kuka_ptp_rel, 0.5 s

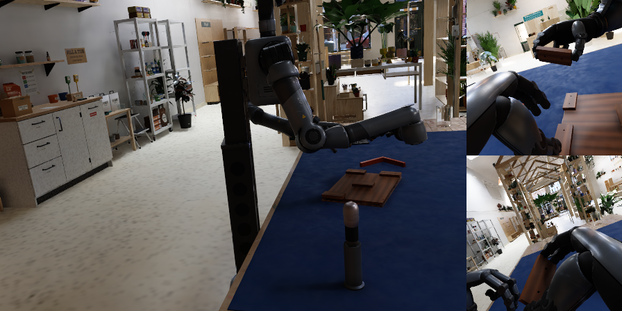R joints 11 19 -7 92 104 -92 -17, 428 -62 194, -68 63 -38, 56 78 29, 71, tips 16 3 123, 28 90 124, 6 91 125, -14 43 56. L joints -33 29 -57 125 -60 -41 87, 310 3 128, 31 -36 -88, -95 -7 -31, 46, tips 17 -15 124, 26 -78 125, 6 -78 125, -13 -40 67. Torso joints 728. Base. Camera 38 -1691 576, -10 96 -25, 99 7 -11

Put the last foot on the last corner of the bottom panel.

R: PTP_REL {A1 -7.48, A2 3.94, A3 1.80, A4 10.16, A5 -5.64, A6 5.79, A7 5.18}
R: GRIP(56.2)
L: PTP_REL {A1 -0.04, A2 0.02, A3 -0.01, A4 0.01, A5 -0.07, A6 0.02, A7 0.04}
